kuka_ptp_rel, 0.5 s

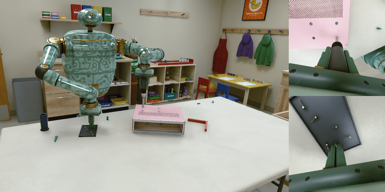R joints 72 25 -101 86 -135 82 78, 452 -111 15, 0 0 -100, -55 -84 0, 2. L joints 84 47 -78 102 121 -116 48, 484 232 237, 1 -1 -100, -71 -71 -1, 33. Torso joints 345. Base. Camera 1681 -419 600, -84 46 -30, 47 88 4

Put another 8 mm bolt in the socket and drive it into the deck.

R: PTP_REL {A1 -0.02, A2 0.15, A3 -0.02, A4 0.27, A5 -0.07, A6 0.00, A7 0.12}
R: GRIP(3.7)
L: GRIP(0.1)
